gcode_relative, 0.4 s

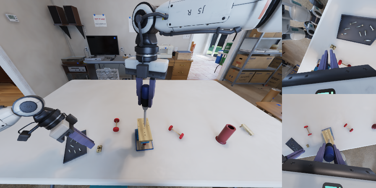R 456 -17 265, 0 0 -100, -35 -94 0, 30. L 394 228 77, 1 -47 -88, 72 62 -32, 9. Base. Camera 159 0 497, 84 0 -54, 0 -100 0

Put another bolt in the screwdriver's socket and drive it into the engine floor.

T1 G91 G1 X0.0 Y0.0 Z0.0 A0.0 B0.0 C0.0 S0.0
T2 G91 G1 X6.8 Y34.8 Z-10.4 A12.9 B-6.7 C-26.6 S9.6
